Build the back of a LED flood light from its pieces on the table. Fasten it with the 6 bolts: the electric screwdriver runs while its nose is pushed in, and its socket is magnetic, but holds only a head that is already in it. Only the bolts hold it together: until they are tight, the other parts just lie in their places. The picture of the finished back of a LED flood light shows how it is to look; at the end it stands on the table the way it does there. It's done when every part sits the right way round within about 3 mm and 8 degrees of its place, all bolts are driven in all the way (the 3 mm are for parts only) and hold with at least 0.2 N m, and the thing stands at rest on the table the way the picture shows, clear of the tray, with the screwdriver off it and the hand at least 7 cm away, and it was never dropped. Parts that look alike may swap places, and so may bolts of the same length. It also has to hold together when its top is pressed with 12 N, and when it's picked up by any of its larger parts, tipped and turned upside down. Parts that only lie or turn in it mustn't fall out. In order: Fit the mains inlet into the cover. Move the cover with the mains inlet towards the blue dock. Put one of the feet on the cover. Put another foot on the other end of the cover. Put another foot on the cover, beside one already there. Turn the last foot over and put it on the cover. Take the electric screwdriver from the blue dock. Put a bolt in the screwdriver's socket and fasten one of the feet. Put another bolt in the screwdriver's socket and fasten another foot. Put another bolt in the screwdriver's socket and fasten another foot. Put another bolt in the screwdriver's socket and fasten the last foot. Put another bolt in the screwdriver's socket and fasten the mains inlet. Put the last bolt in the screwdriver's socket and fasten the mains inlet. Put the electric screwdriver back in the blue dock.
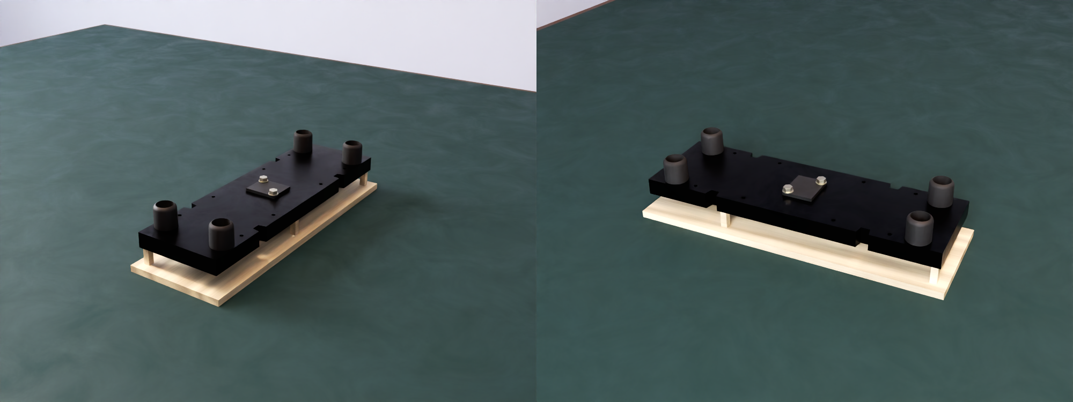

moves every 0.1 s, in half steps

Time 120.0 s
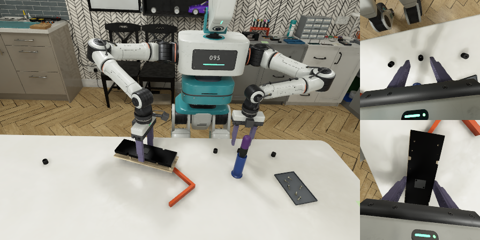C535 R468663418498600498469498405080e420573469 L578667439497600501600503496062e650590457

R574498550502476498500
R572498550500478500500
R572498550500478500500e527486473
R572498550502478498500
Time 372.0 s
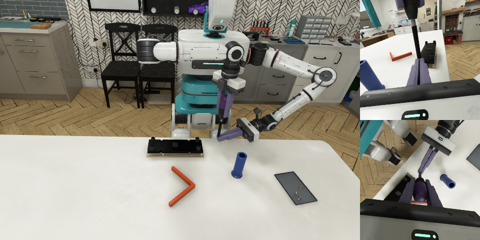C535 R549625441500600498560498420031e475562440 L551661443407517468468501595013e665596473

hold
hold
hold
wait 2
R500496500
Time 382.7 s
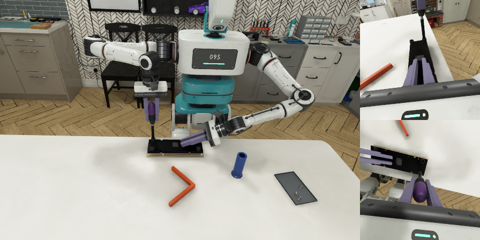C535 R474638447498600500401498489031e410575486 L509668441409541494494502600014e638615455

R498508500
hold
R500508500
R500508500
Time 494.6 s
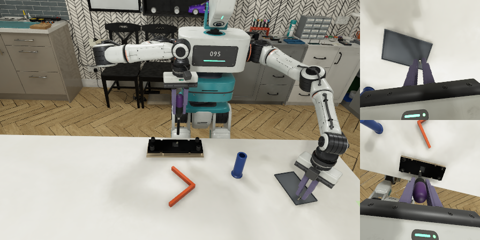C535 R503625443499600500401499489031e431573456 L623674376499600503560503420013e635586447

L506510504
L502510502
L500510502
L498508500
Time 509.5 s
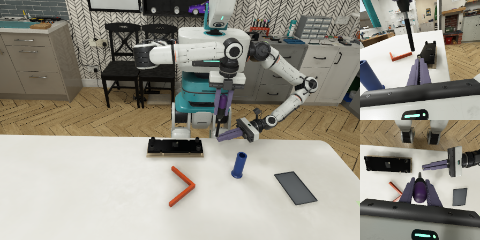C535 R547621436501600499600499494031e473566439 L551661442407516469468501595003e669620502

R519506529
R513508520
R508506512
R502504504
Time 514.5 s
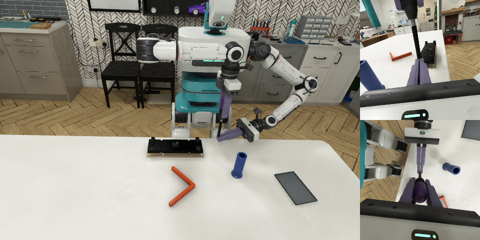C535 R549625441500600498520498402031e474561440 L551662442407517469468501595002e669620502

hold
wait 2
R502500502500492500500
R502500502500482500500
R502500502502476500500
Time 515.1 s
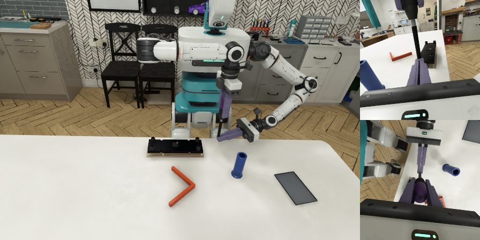C535 R549625441500600498526498403031e475561440 L551662442407517469468501595002e669620502

R500500500502474500500
R500502502502472500500
R500502502502470498500
R498502502502466498500
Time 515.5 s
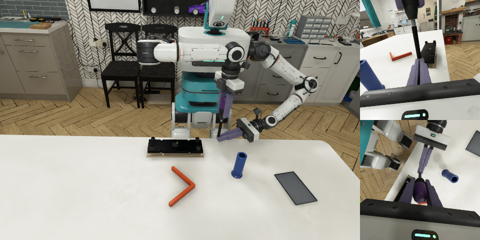C535 R550626441500600498543498410031e475563439 L551662442407517469468501595003e669620502

R498502502502466500500
R500502502
R500502502500506500500
R500500502500512500500
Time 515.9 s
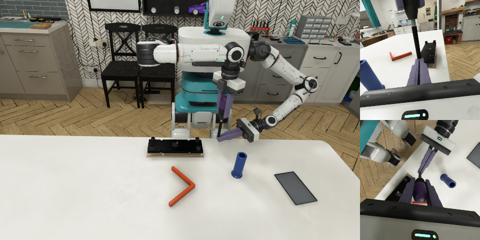C535 R550626441500600498558498419031e475564439 L551662442407517469468501595002e669620502

R500500502502506500500
hold
hold
hold
hold
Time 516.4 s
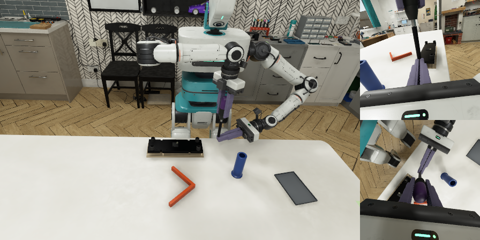C535 R549626441500600498554498416031e475563439 L551662442406517469468501595002e668620502

hold
hold
hold
hold
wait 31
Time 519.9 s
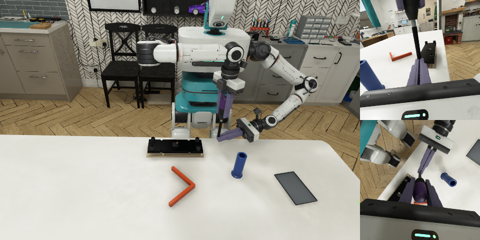C535 R549626441500600498554498416031e475563439 L551662442406517469469501595002e668620502

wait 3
L500500500500500500515
L500500500500500500512
hold
R500500500
hold
hold
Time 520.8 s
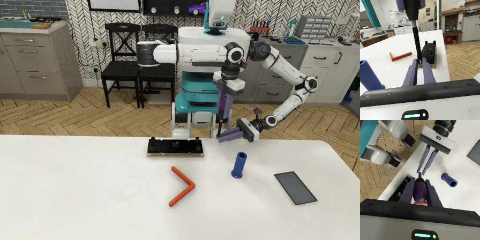C535 R549626441500600499554499416031e475564439 L551662442406517469469501595014e669620502

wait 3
R500496500
R500492500
R500484500 L500500500
R500474500
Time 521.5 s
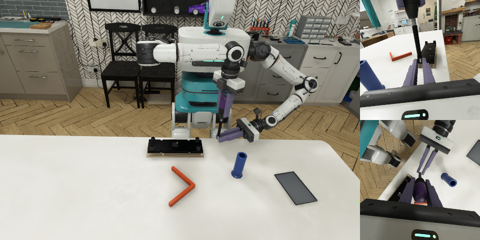C535 R549625441500600499554499416031e475563439 L551662442406517469468501595014e668620502

R500462500e502474506
R500460500
R500468500
R500480502
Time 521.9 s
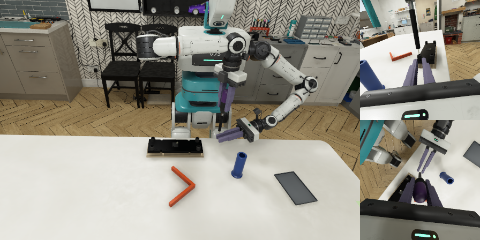C535 R549617441500600499554499416031e475559440 L551662442406517469468501595014e668620502

R500488500
hold
hold
hold
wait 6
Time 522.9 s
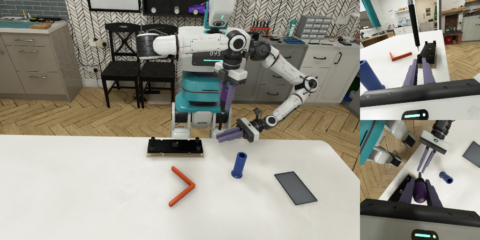C535 R549616441500600498554499416031e475558440 L551662442406517469468501595014e668620502

hold
hold
hold
R494500498500508500500
R484500497500518500500
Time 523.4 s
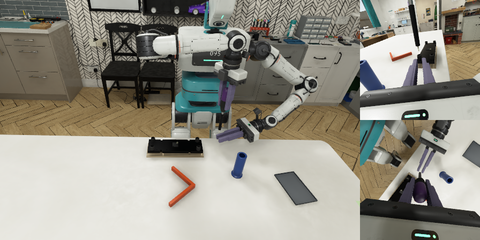C535 R549616441500600498554499416031e474558440 L551662442406517469468501595014e668620502

R468502497500534500500
R454506494500550502500
R440508492500566502500 L490500502500502496500
R430510492500576500500 L476500503500504492500e497500480
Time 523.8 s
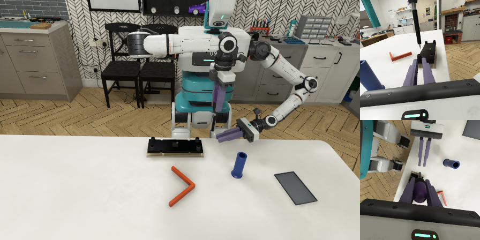C535 R541617440499600498526499403031e465557442 L551662442406517469469501595014e668619501

R434508494500572500500 L464498505502504486500
R446506496500560502500 L458498505503506484500
R454504496500550502500e459490521 L456498503503508482500
R458504497500546500500 L454500504503508482500
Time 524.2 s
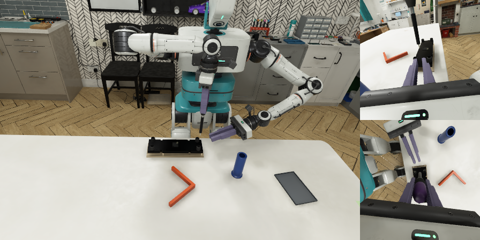C535 R527619440499600499472498404031e453557447 L541661443408528474474503596014e666615488

R460502497500544500500 L454498504503508482500
R464504497500542500500 L454500506503508482500
R466504497500540502500 L458502507503508482500e441414394
R460504495500544500500 L452502506505510480500
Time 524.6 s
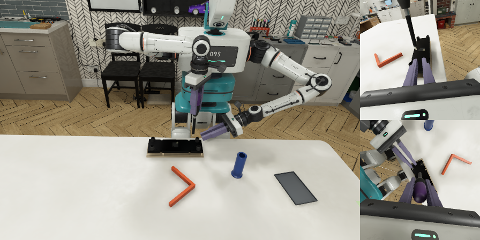C535 R519621439498600499442498418031e445556450 L531661444411540479480505598014e657600466

R446504492500560500500 L432500508507516474500
R430506490500576500500 L418504509507518468500
R426508488500580500500 L430516508505516472500
R432510490500576500500e449506542 L452526506503512480500
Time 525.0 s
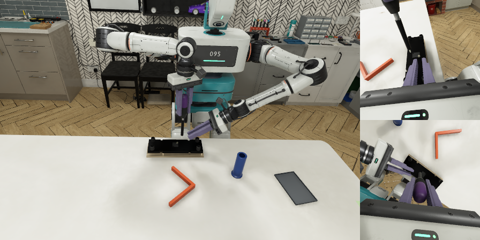C535 R505622438499600500409499458031e433558458 L516662446418557492492503600014e629577445

R450522494500558502500 L478532505502506490500
R468532499500536502500 L494532504e474510491
R486534502500518502500 L502524502
R498526502 L502512500
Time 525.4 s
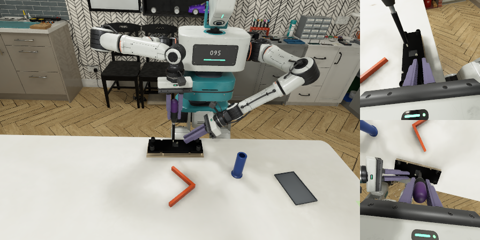C535 R498628437498600500401498488031e428560462 L513668446421561494495503600014e621577442

R500514502500500500500
R500502500
hold
hold
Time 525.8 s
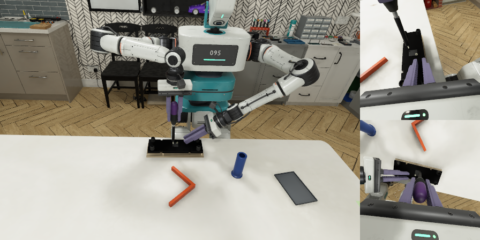C535 R498630438498600500401498489031e428561462 L513668446421561494495503600014e621578443

hold
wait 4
R500500500
R502506500
R502512500
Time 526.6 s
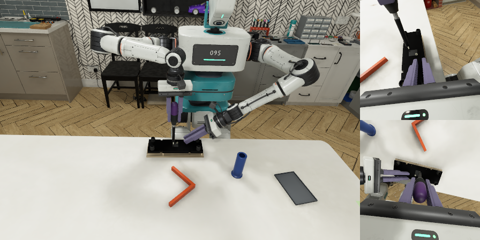C535 R498631438498600500401498488031e428561462 L513668446421561494495503600014e621578443

R502512500
R500510498
R500508498
R500508500
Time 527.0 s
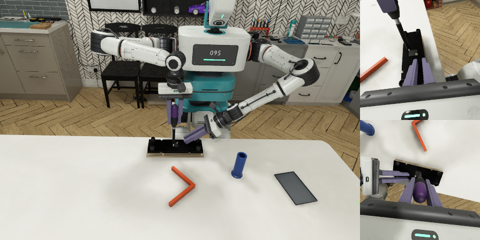C535 R498634437498600500401498488031e428562461 L513668446421561494495503600014e621578443

R500506500
R500504500
R500502500
hold
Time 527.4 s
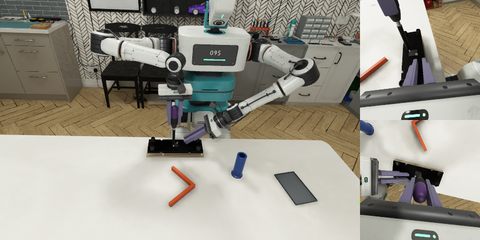C535 R498635437498600500401498488031e428563461 L513668446421561494495503600014e621578443

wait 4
R500502500
R500504500
R500504500
R500504500
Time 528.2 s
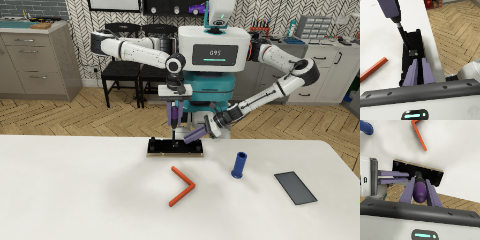C535 R498636437498600500401498488031e428563461 L513668446421561494495503600014e621578443

R500506500
R500504500
R500502500
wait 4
R500502500
R500506500
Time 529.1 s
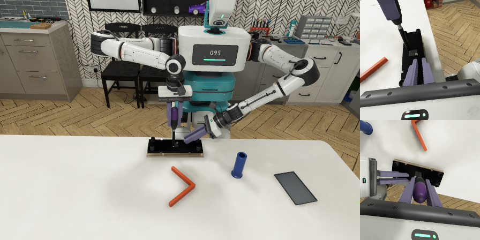C535 R498637437498600500401498488031e428564461 L513668446421561494495503600014e621578443

R500508500
hold
R500506500
R500508500
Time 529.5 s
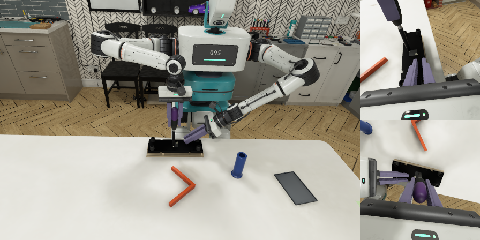C535 R498637437498600500401498488031e428564461 L513668446421561494495503600014e621578443

hold
hold
R500508500
hold
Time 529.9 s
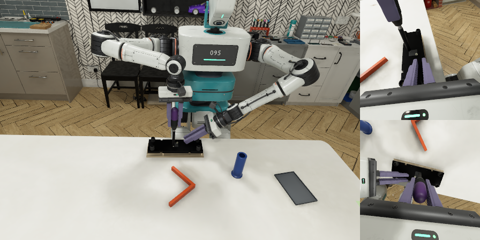C535 R498638437498600500401498488031e428564460 L513668446421561494495503600014e621578443

hold
hold
R500508500
hold
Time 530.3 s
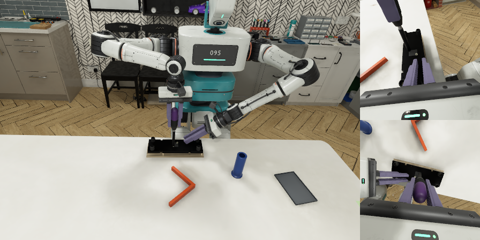C535 R498638437498600500401498488031e428564460 L513668446421561494495503600014e621578443

hold
R500508500
hold
R500508500
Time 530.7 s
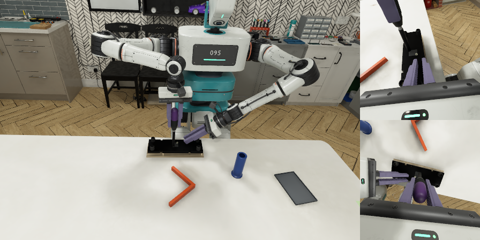C535 R498638437498600500401498488031e428564460 L513668446421561494495503600014e621578443

R500508500
hold
R500508500
hold
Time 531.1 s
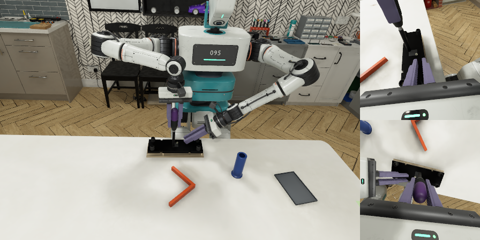C535 R498638437498600500401498488031e428564460 L513668446421561494495503600014e621578443

R500510500
hold
hold
hold
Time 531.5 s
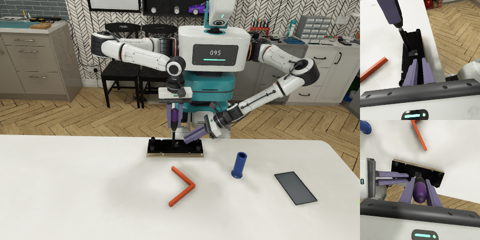C535 R498639437498600500401498488031e428564460 L513668446421561494495503600014e621578443

hold
hold
R500508500
hold
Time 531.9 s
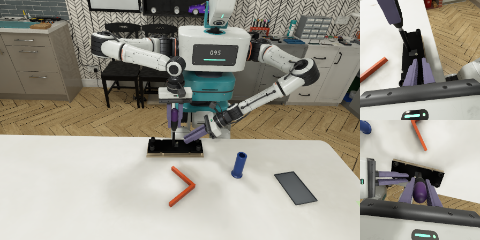C535 R498639437498600500401498488031e428565460 L513668446421561494495503600014e621578443

hold
hold
R500508500
hold
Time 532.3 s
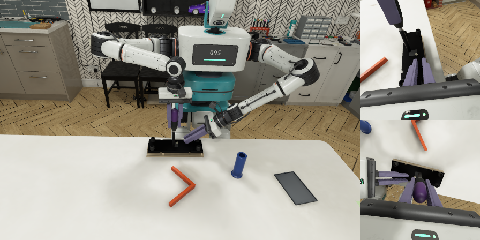C535 R498639438498600500401498488031e428565460 L513668446421561494495503600014e621578443

hold
hold
hold
hold
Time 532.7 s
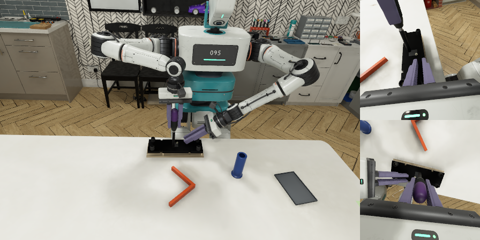C535 R498639437498600500401498488031e428565460 L513668446421561494495503600014e621578443

Re492650488
hold
hold
hold
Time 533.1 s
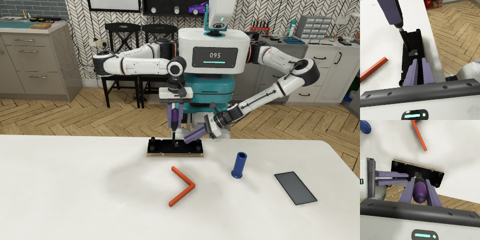C535 R498639437497600500401497488031e428583458 L513668446421561494495503600014e622578443

hold
hold
hold
hold
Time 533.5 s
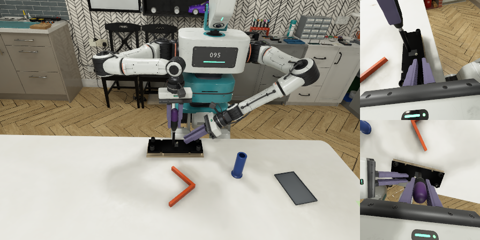C535 R498639437498600500401498488031e427583458 L513668446421561494495503600014e621578443

hold
hold
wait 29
R500496500
R500482500
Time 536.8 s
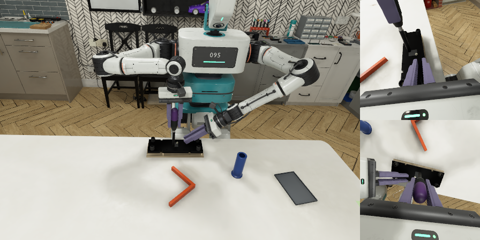C535 R498638437498600500401498488031e427583458 L513668446421561494495503600014e621578443

R500470500
R500454498
R502440498
R502426498 L500502500
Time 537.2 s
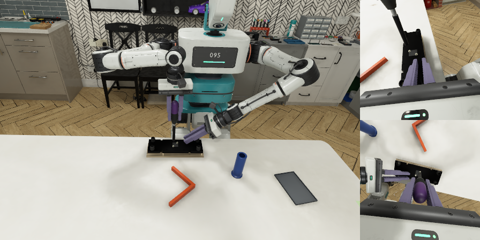C535 R498627437498600500401499489031e428579458 L513668446421561494495503600014e621578443

R514418492500502500500e518452489 L500492500
R531420485e535436481 L500476500
R557442474500504500500e553438470 L504450500e496442508
R577470465500506500500e569446464 L512432500
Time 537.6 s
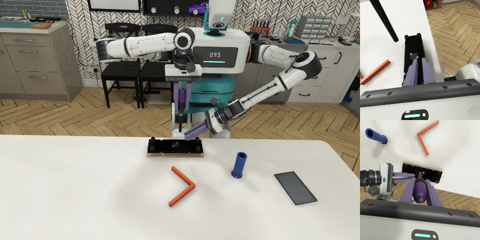C535 R507613433499600501400499491031e436567454 L514661446421561494495503600014e621571443

R587486461500506500500 L534428501
R587490459498506500500 L556428502
R589492459498508498500 L566432504
R591494461498508498500 L566440504
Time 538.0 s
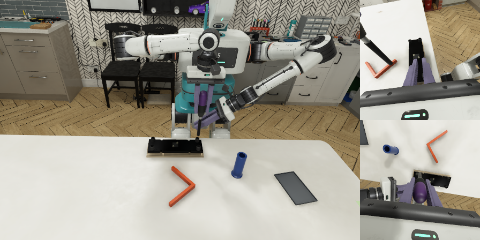C535 R524611425498600501400498496031e454561445 L524647447421561494494503600014e634558452

R589494461498506498500 L554454502
R589494461498506500500 L538470501
R587494461498506500500 L518486501
R589494461498506498500 L506496500e510504504
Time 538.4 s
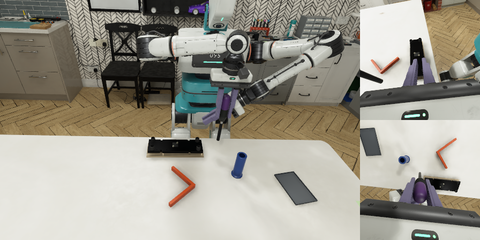C535 R546610416498600501400498501031e475559441 L533640447421561494495503600014e645556460

R589492459498506498500 L500500500
R589494459498508498500
R581502463498506500500
R567512468498504500500
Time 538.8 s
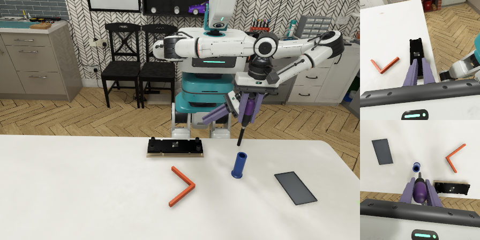C535 R564609408498600502400498505031e498559442 L533640447421561494495502600014e645556460

R543520479
R516526491498502498500
R500520496
hold
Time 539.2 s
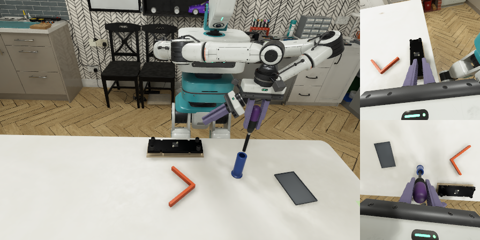C535 R568614406499600501400499507031e505562443 L533640447421561494495503600014e645556460

R500500500
hold
hold
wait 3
R500510502
